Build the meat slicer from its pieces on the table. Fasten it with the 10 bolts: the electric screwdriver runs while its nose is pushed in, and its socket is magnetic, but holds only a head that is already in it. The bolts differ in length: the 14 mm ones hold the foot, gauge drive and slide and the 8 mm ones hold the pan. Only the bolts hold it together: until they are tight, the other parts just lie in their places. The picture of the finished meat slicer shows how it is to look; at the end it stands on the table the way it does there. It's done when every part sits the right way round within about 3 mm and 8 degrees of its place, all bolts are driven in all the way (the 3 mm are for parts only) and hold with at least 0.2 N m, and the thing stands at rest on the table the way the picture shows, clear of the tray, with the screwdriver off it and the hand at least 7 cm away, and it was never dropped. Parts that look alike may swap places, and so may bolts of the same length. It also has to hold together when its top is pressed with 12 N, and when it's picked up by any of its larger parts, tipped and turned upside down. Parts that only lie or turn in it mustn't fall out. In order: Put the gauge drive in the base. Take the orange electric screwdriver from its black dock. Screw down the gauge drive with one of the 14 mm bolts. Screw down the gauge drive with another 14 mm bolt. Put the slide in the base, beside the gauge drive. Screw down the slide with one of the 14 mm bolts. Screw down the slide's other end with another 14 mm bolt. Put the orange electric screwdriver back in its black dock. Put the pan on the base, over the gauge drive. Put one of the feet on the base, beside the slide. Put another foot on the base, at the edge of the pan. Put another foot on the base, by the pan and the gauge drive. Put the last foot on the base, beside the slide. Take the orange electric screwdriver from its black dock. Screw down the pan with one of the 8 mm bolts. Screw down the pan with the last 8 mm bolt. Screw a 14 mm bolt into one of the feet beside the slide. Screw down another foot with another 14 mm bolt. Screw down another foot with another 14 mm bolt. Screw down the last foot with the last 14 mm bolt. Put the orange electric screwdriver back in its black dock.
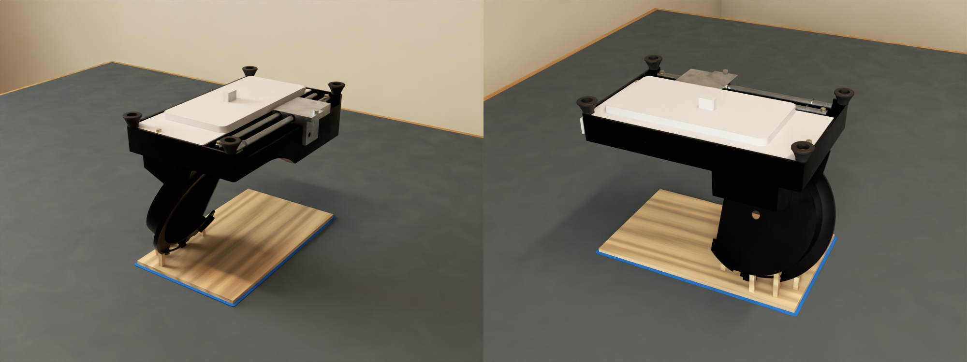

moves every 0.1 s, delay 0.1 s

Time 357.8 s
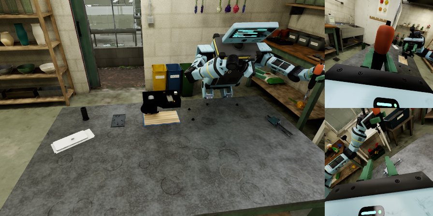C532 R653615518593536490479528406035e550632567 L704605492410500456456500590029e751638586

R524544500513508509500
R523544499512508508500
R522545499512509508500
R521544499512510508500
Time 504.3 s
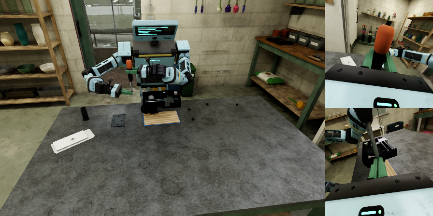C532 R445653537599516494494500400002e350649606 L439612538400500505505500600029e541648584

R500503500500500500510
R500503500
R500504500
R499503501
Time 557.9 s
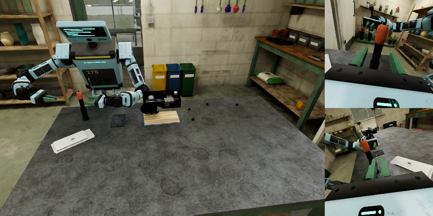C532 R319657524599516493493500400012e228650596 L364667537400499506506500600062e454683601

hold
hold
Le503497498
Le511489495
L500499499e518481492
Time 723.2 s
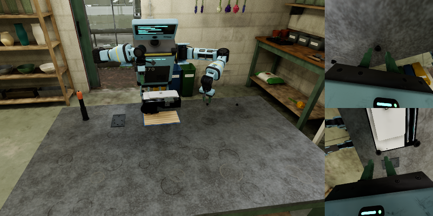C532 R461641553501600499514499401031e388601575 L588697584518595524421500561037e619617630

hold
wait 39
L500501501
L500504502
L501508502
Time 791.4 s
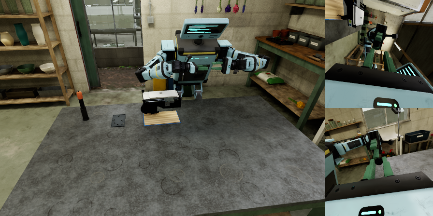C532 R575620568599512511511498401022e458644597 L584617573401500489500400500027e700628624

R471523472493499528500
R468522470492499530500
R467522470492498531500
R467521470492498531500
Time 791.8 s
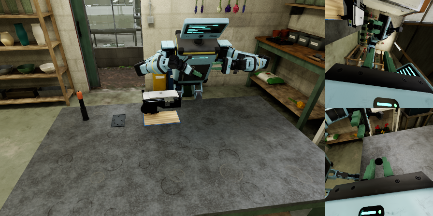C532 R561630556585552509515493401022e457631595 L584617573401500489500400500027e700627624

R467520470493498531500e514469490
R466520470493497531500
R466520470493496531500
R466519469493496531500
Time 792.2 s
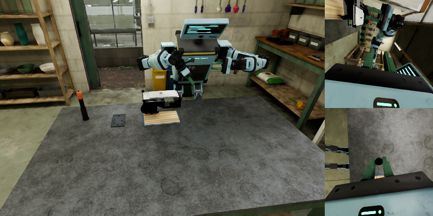C532 R546639543552585505522492403022e463618590 L584617573401500489500400500027e700628624

R466519468494496531500
R469518472495497527500
R475517478496497522500
R483517485497497515500
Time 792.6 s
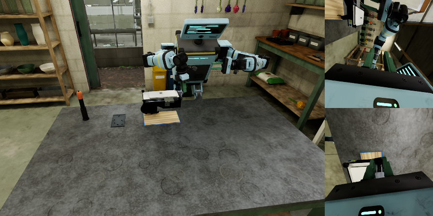C532 R531647530512599500530496405022e473611586 L584617573401500489500400500027e700628624

R491516492498498509500
R496513496
R500508499500500501500
R501504500
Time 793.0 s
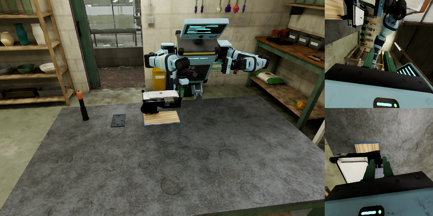C532 R527653527500600498532498405022e476611584 L584617573401500489500400500027e700628624

hold
hold
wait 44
R499501500
R499504500
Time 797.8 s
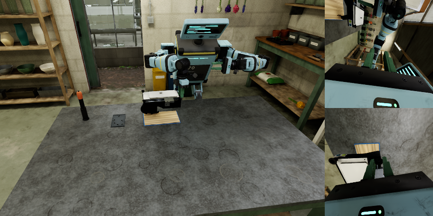C532 R527653527500600498532498405022e476612584 L584617573401500489500400500027e700628624

R498507501
R498508501
R498507500499500501500
R499505500
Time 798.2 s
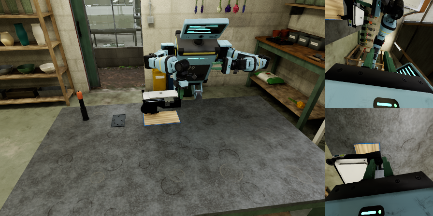C532 R527656527500600498532498405022e475613584 L584617573401500489500400500027e700628624

R500504500500500500500
R500503500
R500502500
hold
hold
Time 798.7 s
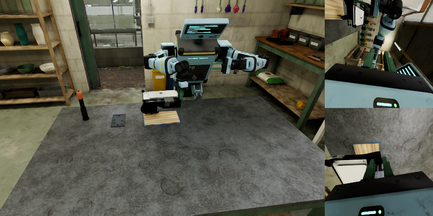C532 R527658527500600498532498405022e475614584 L584617573401500489500400500027e700628624

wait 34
R500501500
R500500500
R501500500
hold
hold
hold
R500501500
hold
hold
hold
hold
hold
hold
hold
hold
hold
hold
hold
hold
hold
hold
hold
hold
hold
hold
hold
hold
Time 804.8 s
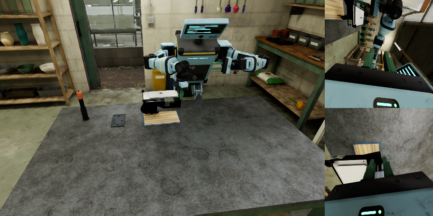C532 R527658527500600498532498405022e475614584 L584617573401500489500400500027e700628624

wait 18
R500501500500500500507
hold
R500501500500500500514
R500501500500500500509
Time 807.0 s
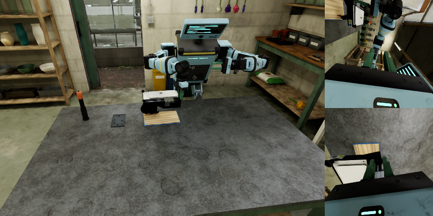C532 R527658527500600498532498405029e475614584 L584617573401500489500400500027e700628624

R500499500
R499498501
R499498501
R500495500
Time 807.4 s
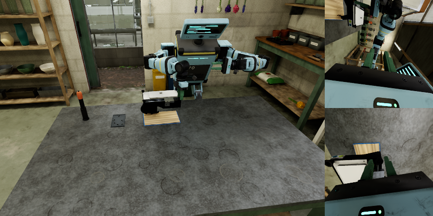C532 R527657528499600498532498405031e475614584 L584617573401500489500400500027e700628624

R500491501
R500486501
R500480500
R500475500
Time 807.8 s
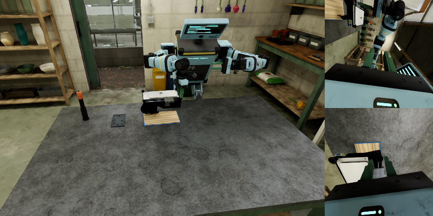C532 R527651528500600498532498405031e475611584 L584617573401500489500400500027e700628624

R501473500e505483501
R500477500
R500485500
R500494500
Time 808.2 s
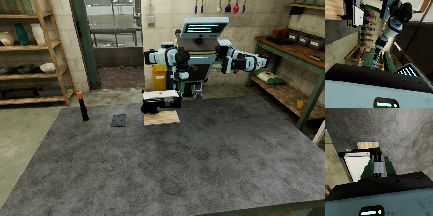C532 R527642528500600498532498405031e477606585 L584617573401500489500400500027e700627624

hold
hold
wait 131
R500496500
R500490501
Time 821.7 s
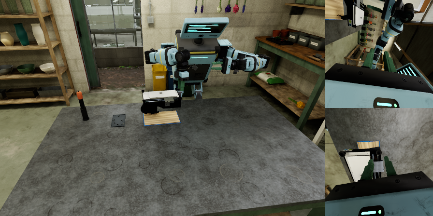C532 R527641528500600498532498405031e477605585 L584617573401500489500400500027e700627624

R500484501
R499481501e504487502
R499483500
R500487500e503488502
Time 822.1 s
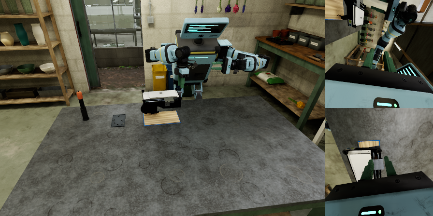C532 R526635528500600498532498405031e478601585 L584617573401500489500400500027e700627624

R501491500
hold
hold
hold
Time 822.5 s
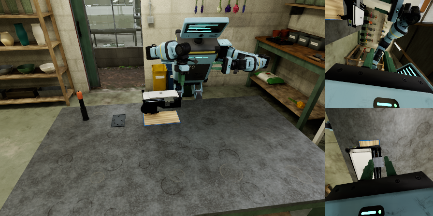C532 R526631528500600498532498405031e479598586 L584617573401500489500400500027e700627624

hold
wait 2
B500498500
B499495500
B499493500
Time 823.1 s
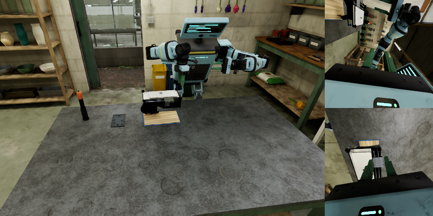C532 R526631528499600498532498405031e479598586 L584617573401500489500400500027e700627624

B499492500
B499490500
B499488500
B498487501
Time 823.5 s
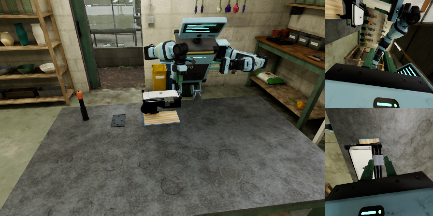C532 R523631528500600498532498405031e475598586 L580617573401500489500400500027e696627624

B498485501
B498483500
B498481500
B498479500
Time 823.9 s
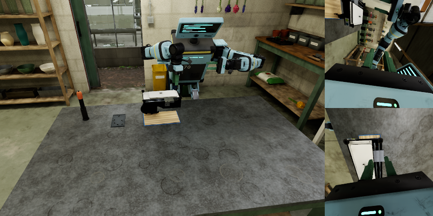C532 R516631528499600498532498405031e469598586 L574617573401500489500400500027e690627625

B497477500
B497476501
B497475501
B497473501
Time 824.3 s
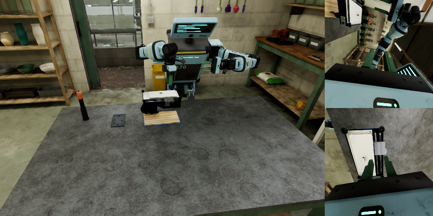C532 R506631529500600498532498405031e459598586 L564617574401500489500400500027e680627625

B496471500
B496470500
B496469500
B496468501
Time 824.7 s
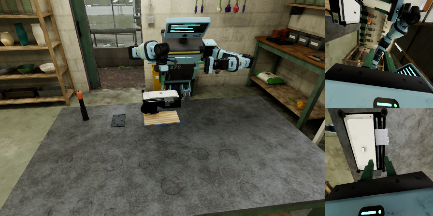C532 R492631529500600498532498405031e443598587 L549617574401500489500400500027e664627626

B496467501
B496466501
B496464501
B496463501
